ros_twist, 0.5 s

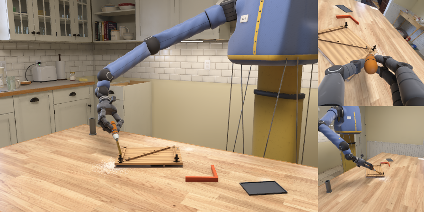R 948 -167 142, 11 80 -59, 96 7 28, 18, tips 0 -25 175, 15 18 177, -15 13 176. Base. Camera 1497 1141 523, -52 -83 -19, -85 53 0

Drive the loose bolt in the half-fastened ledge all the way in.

twist: {linear: {x: -0.001, y: 0.009, z: -0.006}, angular: {x: 0.00, y: 0.00, z: 0.00}}
gripper: {position: 0.003}
thumb: {thumb_x: 0.000, thumb_y: 0.000, thumb_z: 0.000}
index: {index_x: 0.000, index_y: 0.000, index_z: 0.000}
middle: {middle_x: 0.000, middle_y: 0.000, middle_z: 0.000}
cmd_vel: {linear: {x: 0.000, y: 0.000}, angular: {z: 0.000}}
